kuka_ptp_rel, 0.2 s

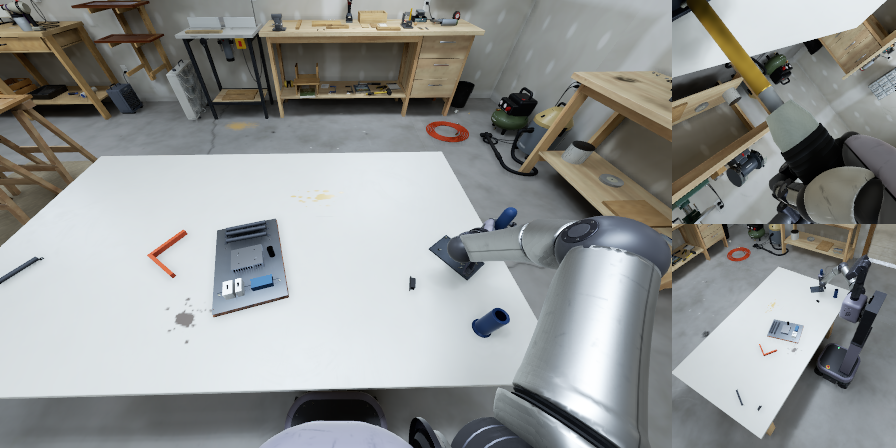R joints 113 39 10 88 30 74 -126, 524 -501 902, -13 -99 -7, 98 -12 -15, 0, tips 14 55 98, 18 60 104, 4 32 101, -11 45 102. Torso joints 751. Base. Head 0 50. Camera 129 -3 1420, 65 0 -76, 0 -100 0

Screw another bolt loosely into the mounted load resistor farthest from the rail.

PTP_REL {A1 -0.74, A2 -0.23, A3 0.54, A4 -1.57, A5 2.58, A6 0.89, A7 -0.88}
SET_ring({ring_x 0.0, ring_y -1.0, ring_z -0.6})
